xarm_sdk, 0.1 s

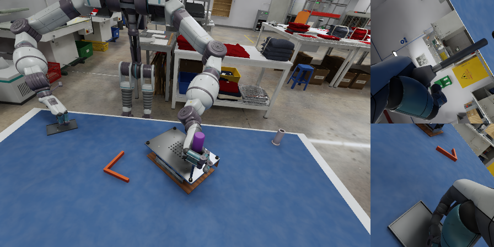R 548 -266 782, 4 -4 -100, 58 82 -1, 0, tips 24 50 133, 28 66 135, 9 55 81. L 927 527 1004, 65 76 -3, -76 65 -8, 0, tips 48 -74 129, 29 -47 85, 7 -47 83. Base. Camera 1327 406 1461, -80 2 -60, -5 99 10
right.set_servo_cartesian([548.4, -266.1, 782.0, -179.3, 3.1, 144.7])
right.set_gripper_position(0)
right.move_thumb(24.0, 50.1, 133.0)
right.move_index(28.0, 65.6, 134.9)
right.move_middle(8.8, 55.2, 81.2)
left.set_servo_cartesian([927.3, 526.5, 1004.3, -107.9, 85.1, -58.5])
left.set_gripper_position(0)
left.move_thumb(48.0, -74.1, 129.3)
left.move_index(29.3, -46.9, 85.3)
left.move_middle(7.5, -46.8, 83.2)
base.move(0.0, 0.0, 0.0)

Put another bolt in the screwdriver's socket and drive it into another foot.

right.set_servo_cartesian([546.4, -261.9, 782.0, -179.5, 1.7, 159.2])
right.move_thumb(24.9, 54.0, 131.0)
right.move_index(28.6, 62.6, 133.2)
right.move_middle(8.7, 55.2, 79.0)
left.set_servo_cartesian([927.2, 526.5, 1004.5, -112.8, 84.9, -63.4])
left.move_thumb(46.2, -77.9, 127.5)
left.move_index(31.2, -56.1, 70.4)
left.move_middle(7.5, -57.0, 71.5)
base.move(0.1, -0.1, 0.0)
